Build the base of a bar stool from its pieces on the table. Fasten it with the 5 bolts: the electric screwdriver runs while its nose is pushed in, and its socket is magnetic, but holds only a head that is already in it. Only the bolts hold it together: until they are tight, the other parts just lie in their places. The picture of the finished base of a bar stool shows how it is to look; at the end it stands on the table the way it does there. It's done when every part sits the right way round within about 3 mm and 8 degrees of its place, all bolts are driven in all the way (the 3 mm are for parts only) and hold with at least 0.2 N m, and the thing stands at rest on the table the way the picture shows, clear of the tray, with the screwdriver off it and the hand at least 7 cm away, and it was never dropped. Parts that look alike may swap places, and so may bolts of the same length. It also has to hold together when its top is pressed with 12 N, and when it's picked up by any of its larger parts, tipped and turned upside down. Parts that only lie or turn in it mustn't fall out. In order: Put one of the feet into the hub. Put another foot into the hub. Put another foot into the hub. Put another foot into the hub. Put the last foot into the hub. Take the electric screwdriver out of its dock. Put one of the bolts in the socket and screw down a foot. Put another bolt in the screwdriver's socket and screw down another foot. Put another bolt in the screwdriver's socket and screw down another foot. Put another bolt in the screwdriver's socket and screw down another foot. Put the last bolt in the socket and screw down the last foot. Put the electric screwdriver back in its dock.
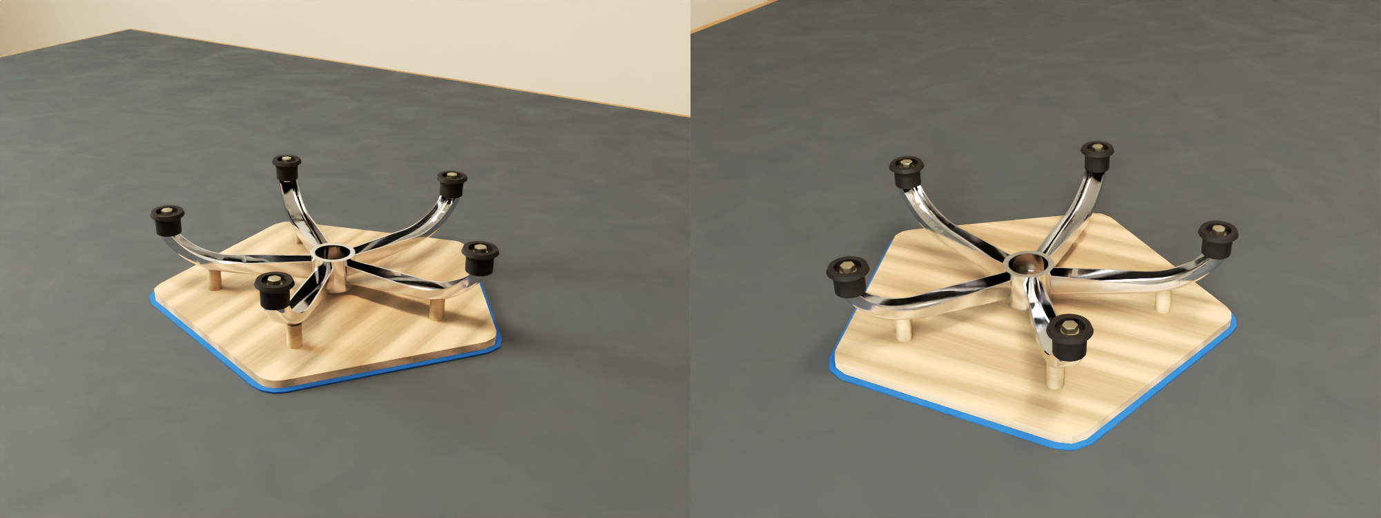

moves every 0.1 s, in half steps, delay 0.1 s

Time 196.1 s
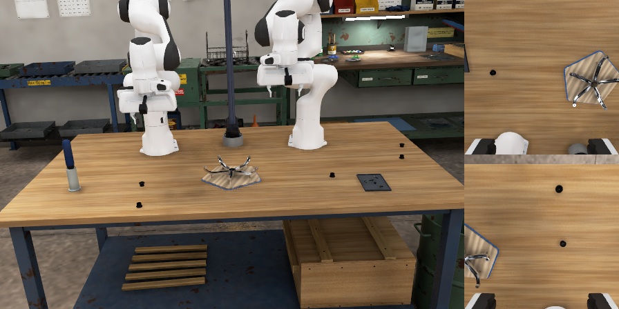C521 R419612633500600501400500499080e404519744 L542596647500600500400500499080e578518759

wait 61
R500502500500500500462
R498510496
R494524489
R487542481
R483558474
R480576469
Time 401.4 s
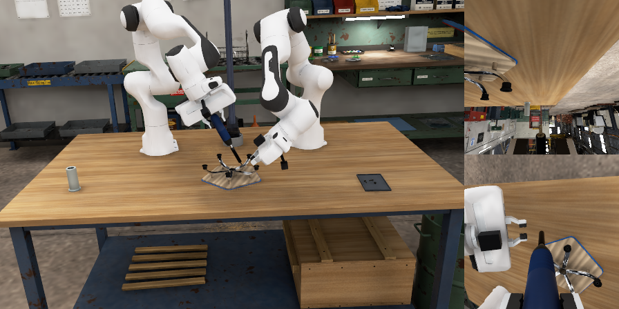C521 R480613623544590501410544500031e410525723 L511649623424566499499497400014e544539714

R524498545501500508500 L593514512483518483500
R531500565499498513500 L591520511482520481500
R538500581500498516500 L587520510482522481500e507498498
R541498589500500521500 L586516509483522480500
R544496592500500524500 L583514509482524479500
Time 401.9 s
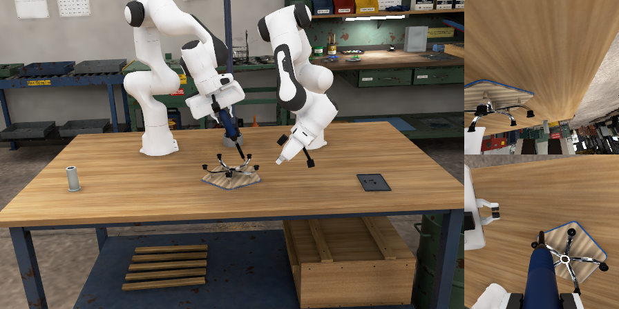C521 R488613639535594501406535500031e413522732 L535653626435576499480482404011e549536715

R546496593500498524500 L583514512482524479500
R545498595502498525500 L584516513483526477500
R542500595502500525500 L584518510483528477500e500502497
R542498592501500523500 L583518512484528478500
R540500588501498520500 L580518512486528477500
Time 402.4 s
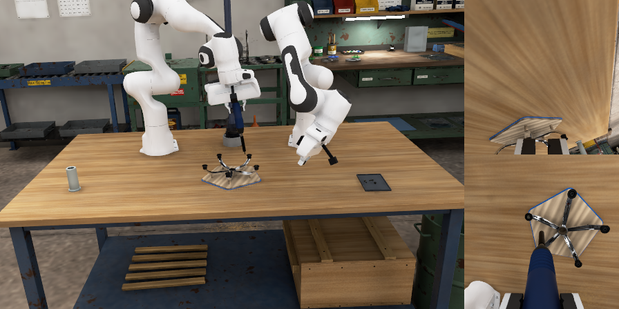C521 R499613663512599500401512500031e416520744 L557657629451587500453474416011e551535715

R541500581500498516500 L579518510486528477500
R536506569499500513500 L576520511489530477500e491510492
R527520551501500508500 L580520509489530477500
R518532531 L584520507490530478500
R511532518 L588522508493530478500
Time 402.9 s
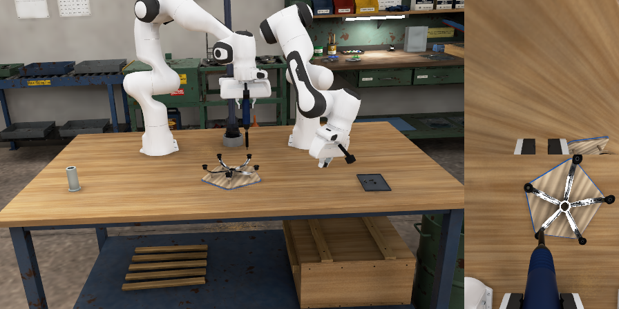C521 R507616681499600500400499500031e417520748 L578662632469595500428476435011e551537713

R505522507 L589524511493530478500e494520476
L589522511493528478500
L590520510494528479500
R500498500 L590520507496526480500
L585522506497524482500e505526467
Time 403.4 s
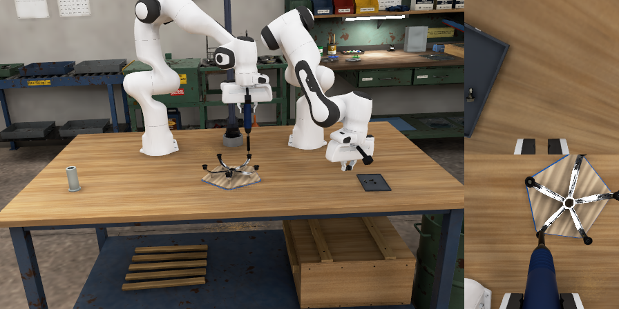C521 R508620683500600500400500500031e418520745 L601668635488599500409489459011e551541707

R500498500 L577526506499520486500
L563530507499516489500
L546534505499512492500
L530534502498508493500
L517530502498504496500e497524479
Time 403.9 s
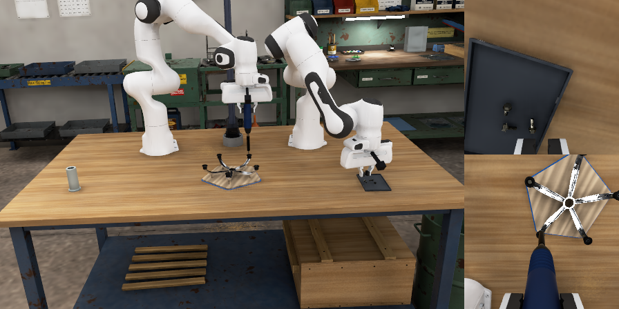C521 R508620683500600500400500500031e418520745 L618675636498600500403499474011e554548698

L506522502
hold
hold
L500500500
hold
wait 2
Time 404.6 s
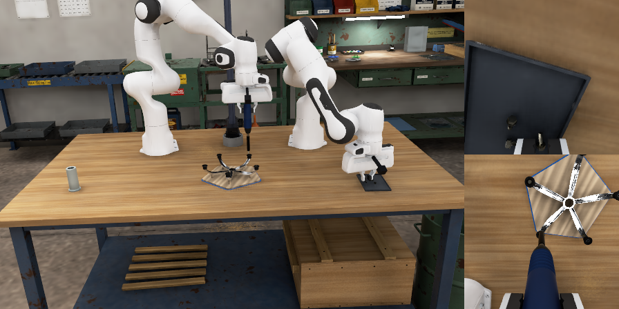C521 R508620683500600500400500500031e418520745 L619679637500600500403500475011e554552695

hold
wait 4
R500500503
R502500507
R504502511
R502504515
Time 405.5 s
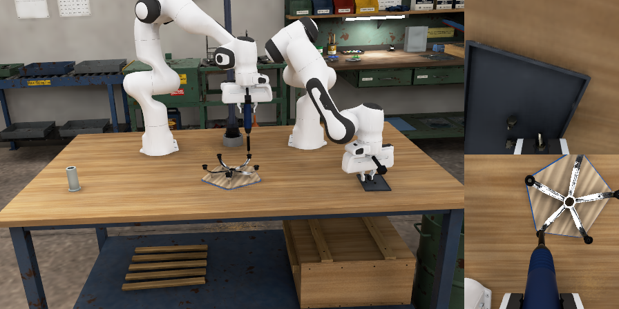C521 R508620684500600500400500500031e418520745 L619679637500600500403500475011e554552695

R501508514
R502508513
R502506510
R502506507
R500506503
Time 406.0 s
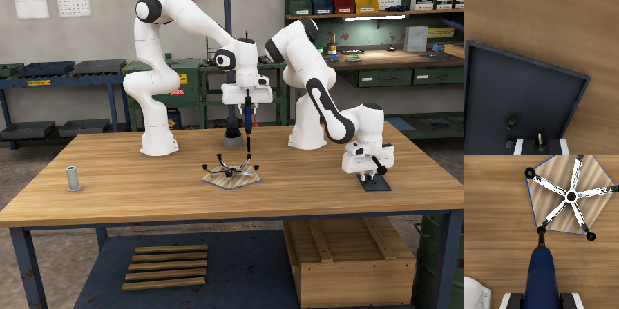C521 R509622687500600500400500500031e418520746 L619679637500600500403500475011e554552695

R500508500
R500508497
R500508497
R498508499
hold
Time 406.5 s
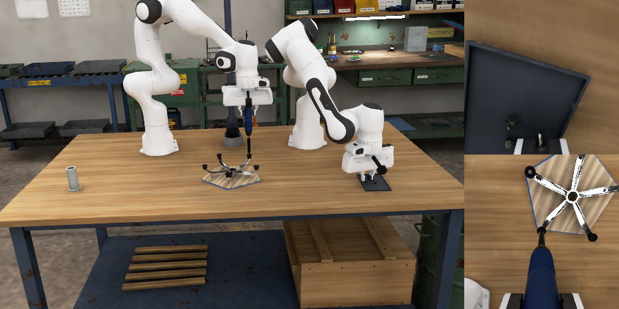C521 R509624687500600501400500499031e419521745 L619679637500600500403500475011e554552695

hold
hold
hold
hold
hold
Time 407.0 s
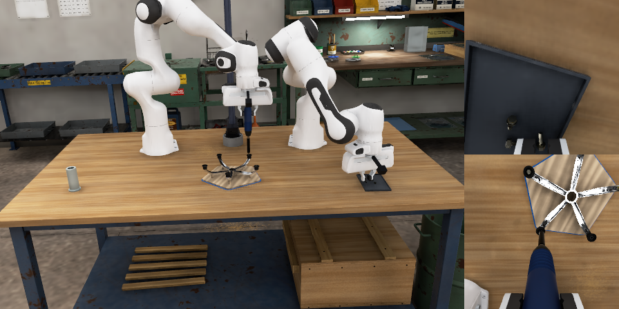C521 R509624687499600501400499499031e419521744 L619679637500600500403500475011e554552695

R501504498
R501498498
R503494497
hold
R500500500500500500500
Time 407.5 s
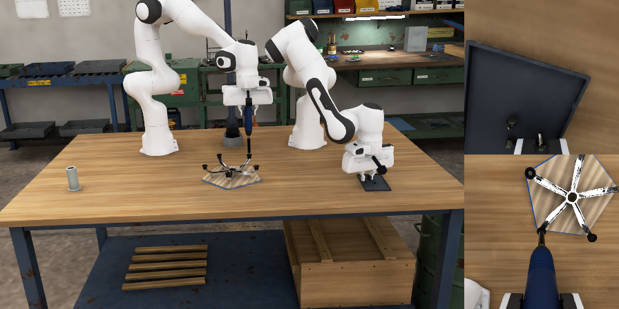C521 R509624686500600500400500500031e419521745 L619679637500600500403500475011e554552695

R500502500
R500506500
R500508500
R499510502
hold
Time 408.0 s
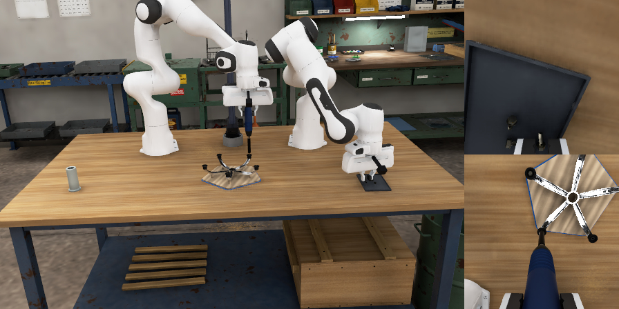C521 R509624686500600501400500499031e419521744 L619679637500600500403500475011e554552695

hold
R500506500
hold
hold
hold
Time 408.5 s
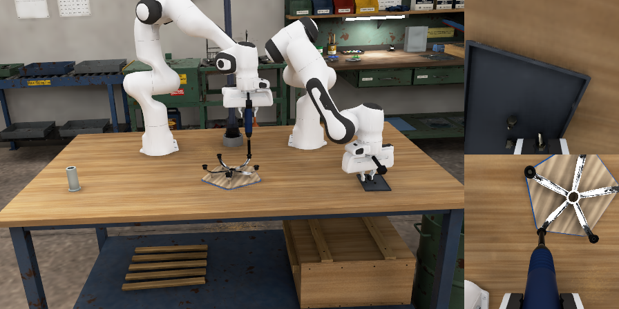C521 R509626686500600501400500499031e419521743 L619679637500600500403500475011e554552695

hold
R498500499
R498502499
R500504500
R500506500
R500506500
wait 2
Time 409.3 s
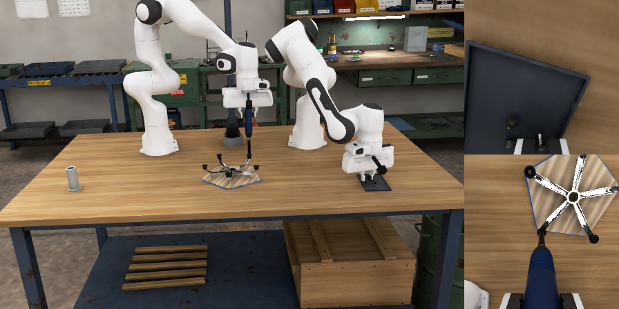C521 R509626686500600501400500499031e419521743 L619679637500600500403500475011e554552695

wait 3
R500506500
R500508500
R499508502
R499508502
R499508502
hold
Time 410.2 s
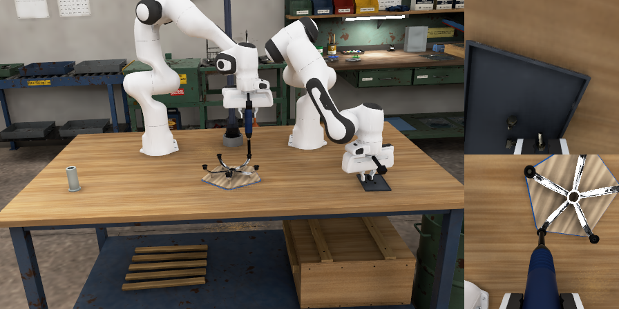C521 R509626686500600501400500499031e419521742 L619679637500600500403500475011e554552695

hold
hold
hold
hold
hold
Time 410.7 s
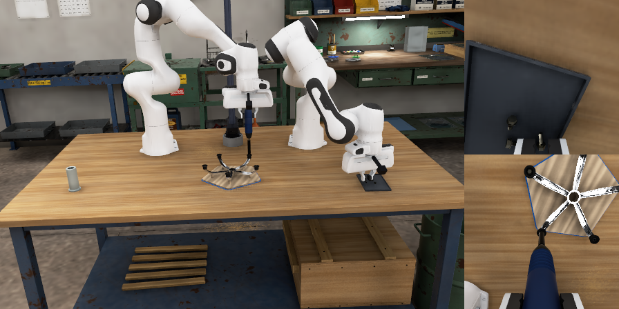C521 R509627686499600501400499499031e419521742 L619679637500600500403500475011e554552695

hold
R499508502
hold
R499508502
R499508502
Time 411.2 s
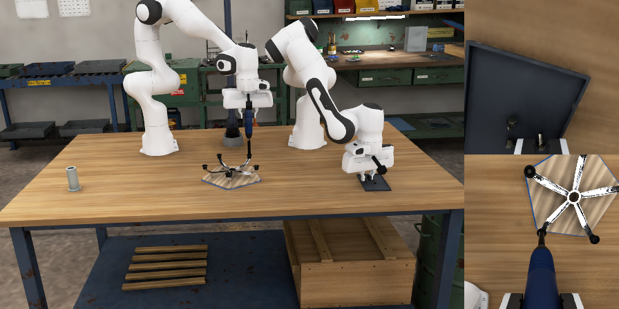C521 R509627686500600501400500499031e419521742 L619679637500600500403500475011e554552695

hold
R499508502 L500504500
R499510502 L500508500
L502510501
L502510501
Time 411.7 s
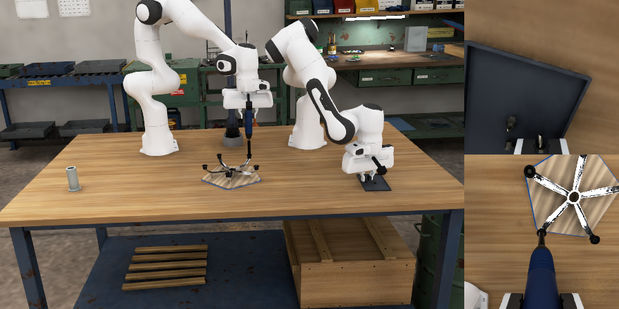C521 R509627686500600501400500500031e419521742 L619680637500600500403500475011e554552694

hold
hold
R499508502
L500500500500500500503
hold
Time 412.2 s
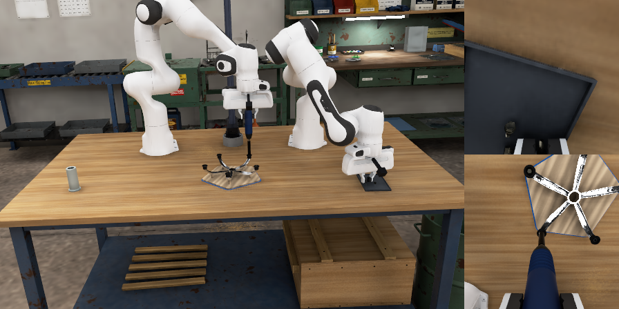C521 R509627686499600501400499500031e419521742 L620681637500600500403500475011e554553694

R497508500 L500502500500500500495
hold
R499508502
R499510502
hold
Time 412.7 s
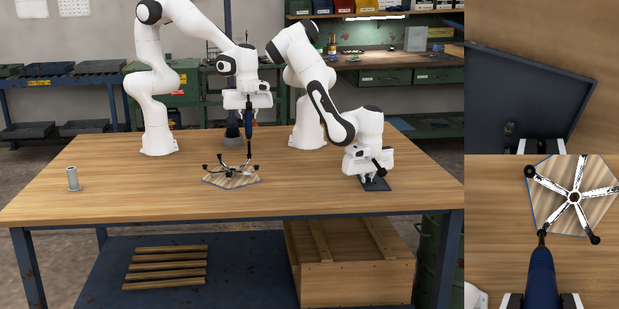C521 R509628686500600501400500499031e419521742 L620681637500600500403500475007e554553694

hold
L502500501
L504500501
L504500501500500500504
hold
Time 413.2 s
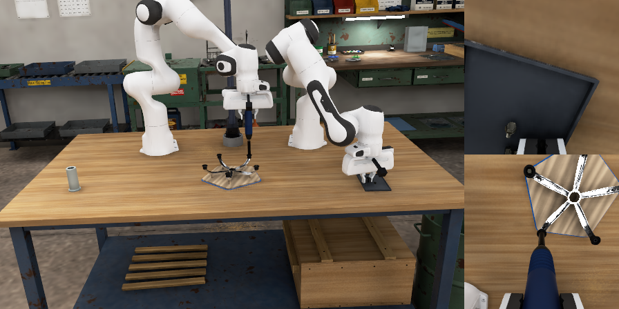C521 R509628686500600501400500500031e419521741 L620681637500600500403500475007e554553694

hold
hold
hold
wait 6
L500502500
hold
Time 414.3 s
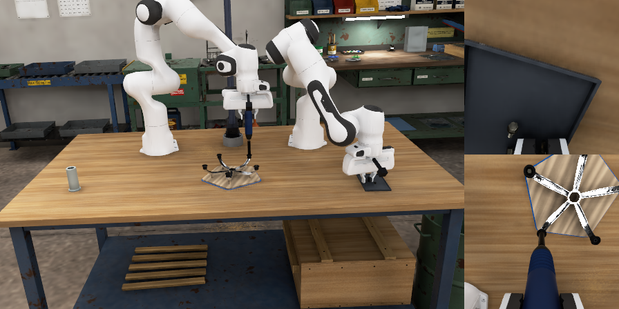C521 R509628686500600501400500500031e419521741 L620681637500600500403500475011e554553693

L500502500
L500502500
L500504500
hold
L500502500
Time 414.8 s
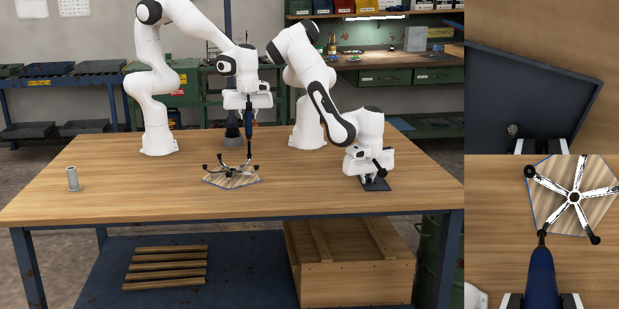C521 R509628686500600501400500500031e419521741 L620682637500600500403500475011e554554693

hold
L499502502
L499502502
L500504500
hold
L500500500
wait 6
L500500500500500500489
hold
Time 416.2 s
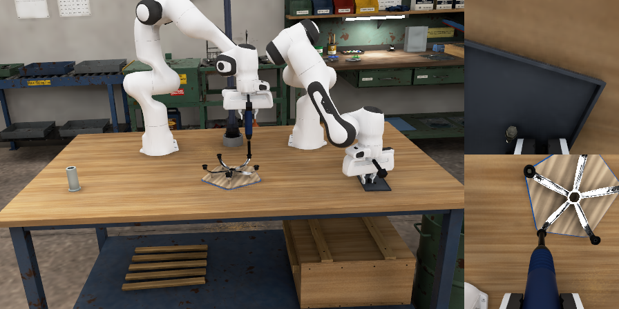C521 R509628686500600501400500500031e419521741 L620683637500600500403500475011e554554693

hold
hold
hold
hold
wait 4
R499510502
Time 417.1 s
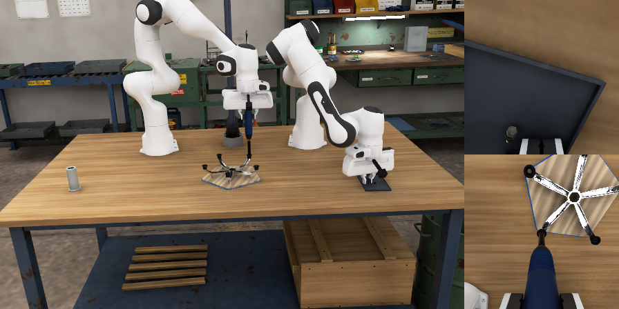C521 R509628686500600501400500500031e419521741 L620683637500600500403500475003e554554693

hold
hold
hold
hold
hold
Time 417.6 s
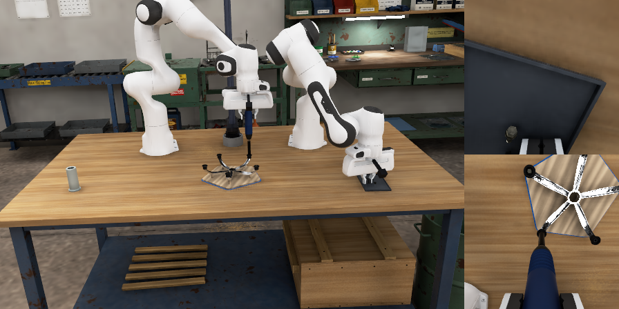C521 R509628686499600501400499500031e419521741 L620683637500600500403500475003e554554693

hold
R499506502 L500496500
R499496502 L500486500
R497480500 L496470499
R498460499 L483454495500496503500
R495440490500500497500 L466444494500490506500
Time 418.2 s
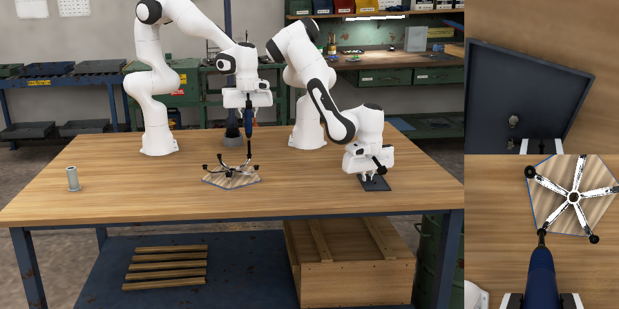C521 R509625686500600501400500499031e419521743 L619678637500600499403499475003e554552695

R485430466499500492500 L439450494502484510500
R469436441499500489500 L419462493502480513500e482468542
R458452423500502484500 L407476491504478517500
R453468417500502482500 L407482488504476520500
R450480414500500482500 L410486485504472520500e493486523
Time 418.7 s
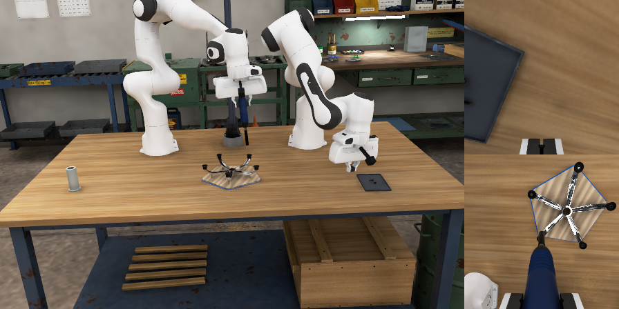C521 R502611674510600501400510499031e416520751 L601668635489599500410490459003e551543705

R452486415499500480500 L410486485504472520500
R453488417499502480500 L410488488506472521500
R455486418499502480500 L411488489507470522500
R453486417499500480500 L413488490510470522500e495494512
R452488415499500480500 L414486489511470523500
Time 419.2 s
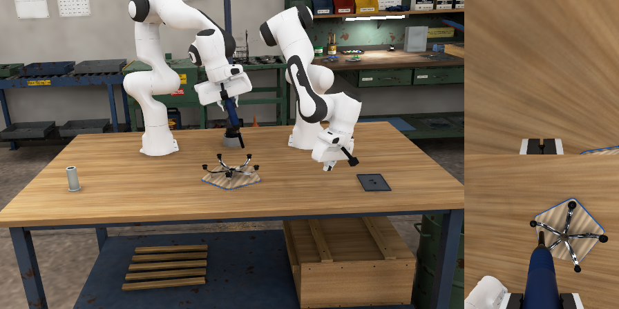C521 R490607652528596501404528499031e414519746 L577665632471596499428477435003e550539710

R452490415500502482500 L416484487511470523500
R455490418500502484500 L414484489513472522500
R462494425501500487500 L414484491514472523500
R469498433499500489500 L416484493514472523500e493498508
R478508446499500492500 L416484493516472522500
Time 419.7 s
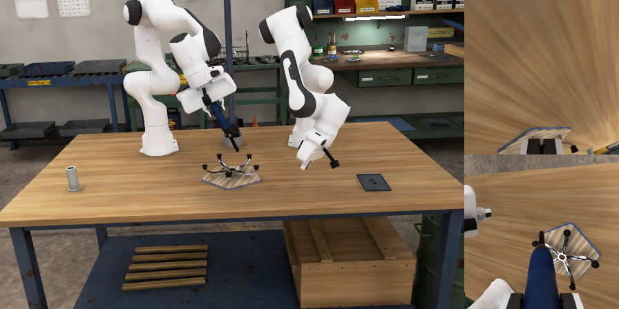C521 R480605631541591501409541499031e411521734 L555661629452588500453475415003e550537713

R487512460500502494500 L412484494516474522500
R500516479 L413486490517474523500
R504514490 L410488488518476521500
L410488488520478520500e484512497
R503502500 L410484488517478520500
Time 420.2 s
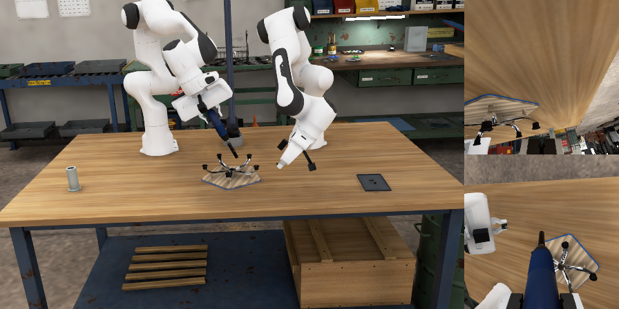C521 R478609623544590501410544500031e411524726 L532657626437577500479483404003e548538713

L410484488517480520500
L411484486517482517500
L417488491514486515500
L426492496511488512500e480512501
L440498498509492508500
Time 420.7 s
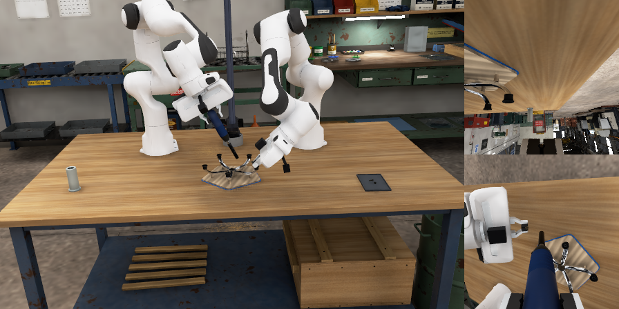C521 R478609623544590501410544500031e411524726 L509653623425567500497496400003e544541713

L452502498506494505500
L467502498
L477502501
hold
L497500500
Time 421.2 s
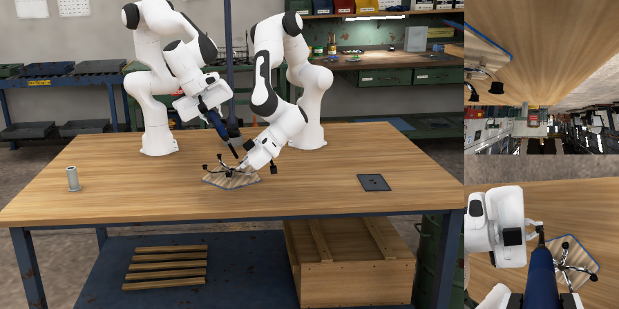C521 R478609623544590501410544500031e411524726 L499653623423564499501500400003e540543713

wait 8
R500500500
R503508497
R507516495
R507516498
R504508498 L500498500
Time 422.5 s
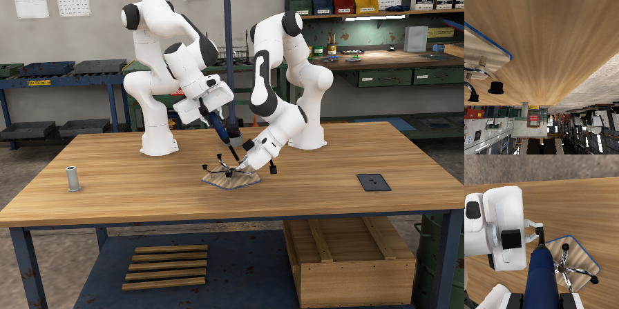C521 R479612622544590501410544500031e411524725 L499654623423564499501500400003e540543713

R503506500
R503506500
R503506500
R503508500
R503510500
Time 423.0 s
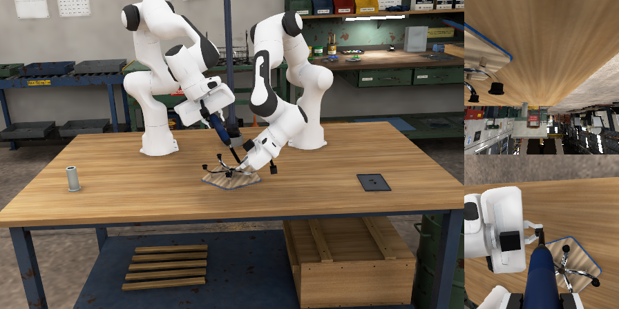C521 R479613622544590501410544500031e411525723 L499654623424565499501500400003e540543713

R504510501
R504508501
R502504501
R499496502
R496492502
